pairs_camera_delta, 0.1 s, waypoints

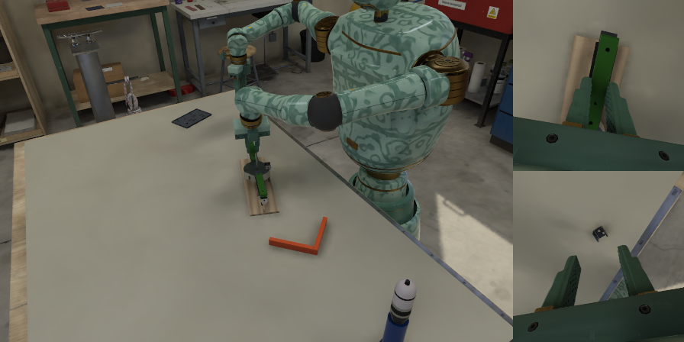R -65 -338 1663, 5 82 57, 42 -54 73, 45. L -13 -76 1327, 2 64 77, 99 -12 7, 17. Base. Camera 779, -5 -82 -57

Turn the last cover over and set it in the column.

R: position x=+1 y=-1 z=+0 rotation rx=-0.7 ry=+0.2 rz=-0.2 | L: position x=+2 y=+3 z=+2 rotation rx=+0.0 ry=-0.2 rz=+0.4 grip=-17 | base forward=+0 left=+0 turn_left=+0.0
